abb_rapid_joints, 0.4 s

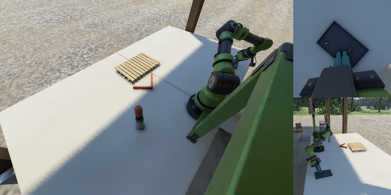R joints 61 71 -67 81 63 94 -137, 4 -549 781, 35 -22 -91, -53 -85 0, 6. Camera 29 445 1297, 40 -44 -80, -74 -67 0
MoveAbsJ [61.4,71.3,-67.4,81.0,63.5,94.3,-137.3], vmax, fine, tool0;
g_MoveTo 6.1;

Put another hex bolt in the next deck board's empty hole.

MoveAbsJ [58.5,67.3,-67.4,84.1,59.5,95.5,-140.2], vmax, fine, tool0;
g_MoveTo 0.0;
